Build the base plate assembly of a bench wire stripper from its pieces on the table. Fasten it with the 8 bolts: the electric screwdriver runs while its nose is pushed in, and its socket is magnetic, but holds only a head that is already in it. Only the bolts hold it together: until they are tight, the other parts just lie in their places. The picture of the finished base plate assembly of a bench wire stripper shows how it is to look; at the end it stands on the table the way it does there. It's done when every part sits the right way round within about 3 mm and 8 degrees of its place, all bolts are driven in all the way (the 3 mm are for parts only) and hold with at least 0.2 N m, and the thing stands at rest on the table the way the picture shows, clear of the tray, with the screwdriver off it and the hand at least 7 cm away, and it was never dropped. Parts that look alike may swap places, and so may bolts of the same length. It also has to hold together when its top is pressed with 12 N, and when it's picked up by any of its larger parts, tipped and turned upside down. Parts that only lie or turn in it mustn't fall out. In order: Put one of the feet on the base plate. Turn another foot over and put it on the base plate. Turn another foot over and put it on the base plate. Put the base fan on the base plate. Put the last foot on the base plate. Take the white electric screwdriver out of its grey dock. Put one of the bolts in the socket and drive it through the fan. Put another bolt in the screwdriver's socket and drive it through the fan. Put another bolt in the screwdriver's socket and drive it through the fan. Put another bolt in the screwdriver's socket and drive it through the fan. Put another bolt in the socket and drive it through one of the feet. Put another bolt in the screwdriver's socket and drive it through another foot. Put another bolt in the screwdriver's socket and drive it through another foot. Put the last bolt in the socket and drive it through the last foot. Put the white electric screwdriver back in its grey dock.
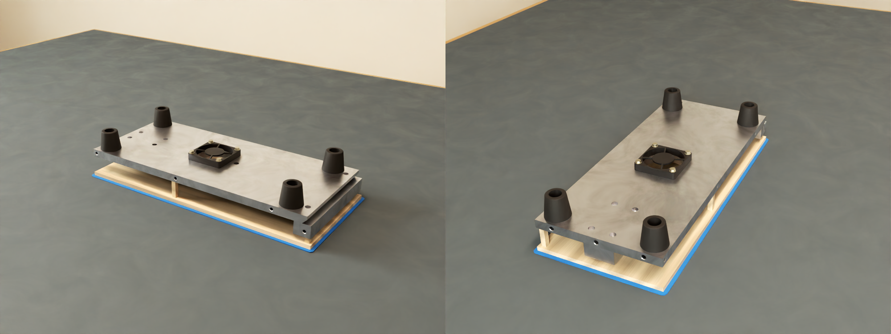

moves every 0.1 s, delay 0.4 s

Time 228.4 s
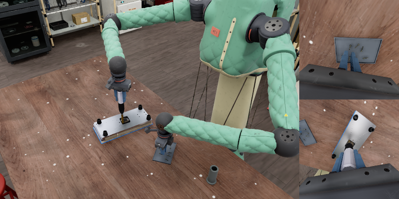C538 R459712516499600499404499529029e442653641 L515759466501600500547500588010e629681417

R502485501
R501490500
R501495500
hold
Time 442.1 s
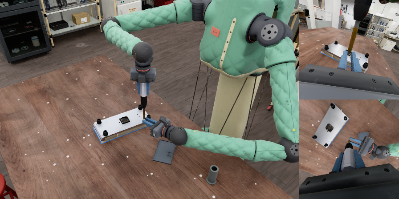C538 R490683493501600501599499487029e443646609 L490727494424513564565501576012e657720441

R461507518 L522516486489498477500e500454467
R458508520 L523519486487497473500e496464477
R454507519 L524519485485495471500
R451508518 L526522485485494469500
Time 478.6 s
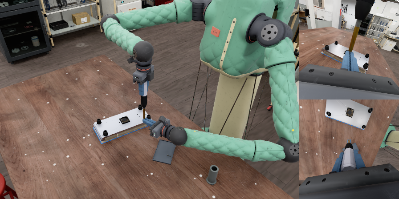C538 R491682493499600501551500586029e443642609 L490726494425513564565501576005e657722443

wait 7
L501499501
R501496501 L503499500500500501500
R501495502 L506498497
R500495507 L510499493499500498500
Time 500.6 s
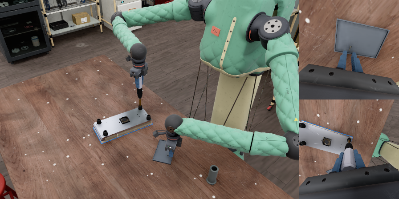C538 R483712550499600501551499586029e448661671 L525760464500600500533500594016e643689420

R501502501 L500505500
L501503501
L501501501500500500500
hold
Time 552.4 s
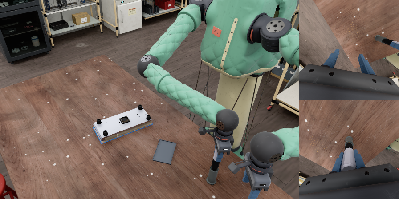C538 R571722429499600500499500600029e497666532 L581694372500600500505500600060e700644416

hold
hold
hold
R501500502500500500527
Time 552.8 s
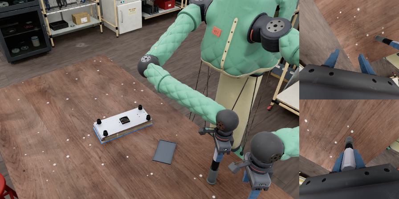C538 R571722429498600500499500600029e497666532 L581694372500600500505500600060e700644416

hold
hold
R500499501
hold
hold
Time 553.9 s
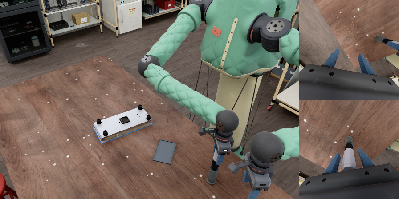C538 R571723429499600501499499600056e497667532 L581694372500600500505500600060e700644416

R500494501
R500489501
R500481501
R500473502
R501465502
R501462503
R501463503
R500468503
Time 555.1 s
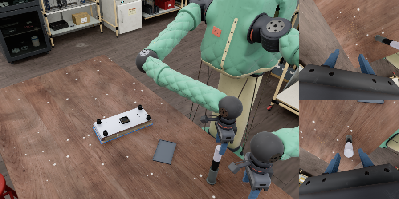C538 R571704429499600500499500600056e495657531 L581694372500600500505500600060e700644416

hold
hold
hold
hold
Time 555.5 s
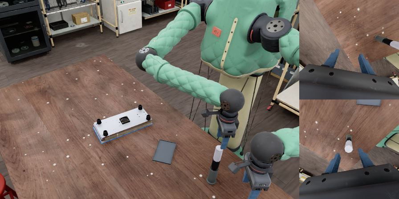C538 R571698429499600501499499600056e495654530 L581694372500600500505500600060e700644416

hold
hold
hold
hold
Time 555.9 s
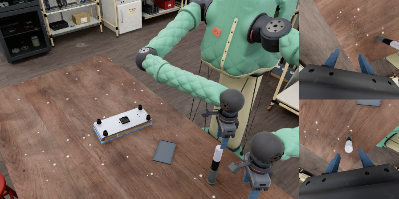C538 R571698429499600501499499600056e495654530 L581694372500600500505500600060e700644416

hold
hold
hold
hold
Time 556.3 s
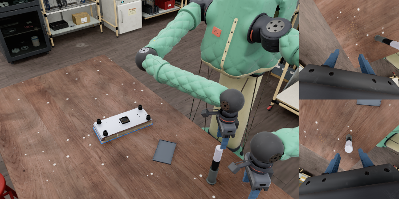C538 R571698429499600501499499600056e495654530 L581694372500600500505500600060e700644416

done
